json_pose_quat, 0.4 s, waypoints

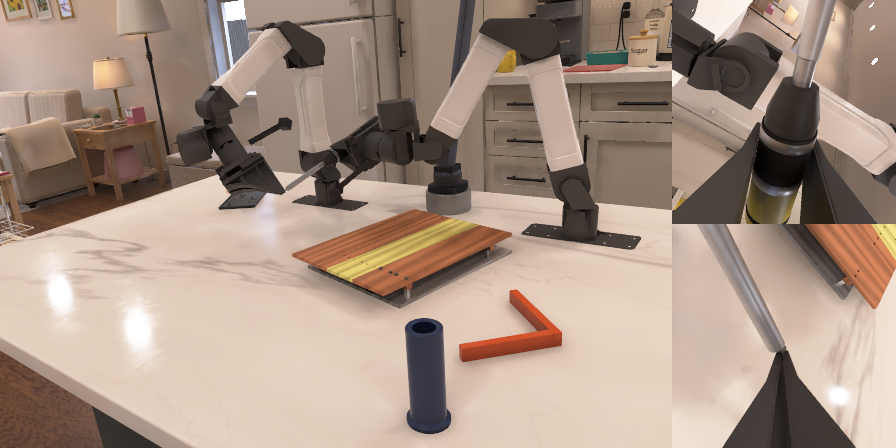R 289 -236 106, 14 72 -68, 65 45 61, 2. L 159 -178 156, -40 -92 -4, 33 -18 93, 32. Camera 1110 585 411, -73 -60 -32, -61 79 -10
{"right": {"position": [0.289, -0.236, 0.106], "rotation": [0.076, -0.351, -0.848, -0.390], "gripper": 0.002}, "left": {"position": [0.159, -0.178, 0.156], "rotation": [0.641, 0.719, -0.011, -0.268], "gripper": 0.032}}

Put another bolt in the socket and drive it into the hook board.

{"right": {"position": [0.288, -0.236, 0.104], "rotation": [0.074, -0.348, -0.850, -0.389], "gripper": 0.000}, "left": {"position": [0.159, -0.178, 0.154], "rotation": [0.640, 0.720, -0.012, -0.266], "gripper": 0.026}}
